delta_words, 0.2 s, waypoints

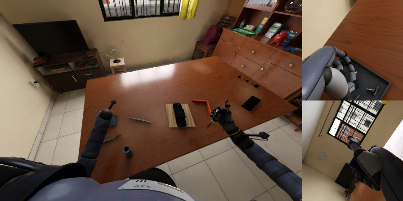R 316 438 295, -93 -29 23, 28 -13 95, 0, tips 66 97 77, 21 34 77, 5 31 67, -11 28 62, -27 38 70. L -334 681 386, 8 98 18, 94 -1 -34, 0, tips 18 -40 106, 20 -53 108, 7 -45 63, -10 -43 56, -22 -42 51. Base. Head 9 50. Camera 696, 0 77 64, 100 0 0

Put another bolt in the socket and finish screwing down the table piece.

R up 1 tipaway 0t498499503i501500494m500502495r499502496l500500497 L left 1 down 9 tipaway 0t500495497i500505497m500501501r500500500l501501501 E500500
